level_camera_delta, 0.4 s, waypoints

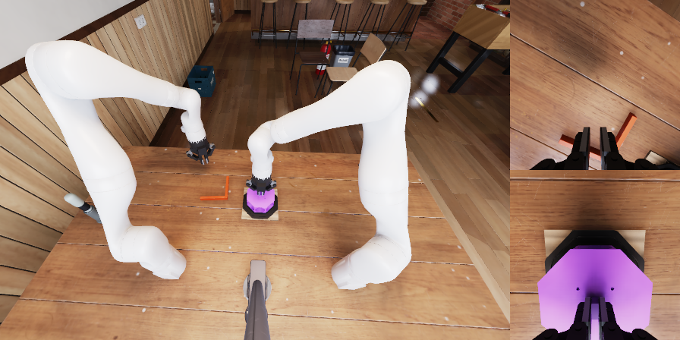R 26 708 437, 0 100 0, 100 0 -4, 7. L -238 658 579, 0 100 0, 89 0 45, 11. Camera 819, 0 79 62, 100 0 0

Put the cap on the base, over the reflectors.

R500503501500500500494 L500500500
